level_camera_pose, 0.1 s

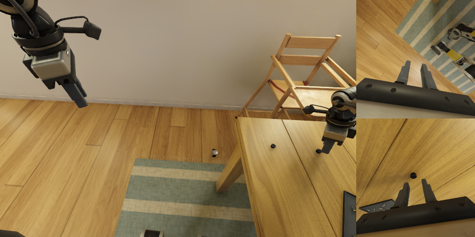R 540 492 281, 27 94 -19, 64 -3 77, 31. L -236 252 278, 0 100 0, 42 0 -91, 27. Base. Head 5 50. Camera 535, 0 77 64, 100 0 0
R635623320527594481564497577031 L441563320500600500542500409027 B500500500 E500500

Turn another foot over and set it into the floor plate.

R634624321548581467559498581031
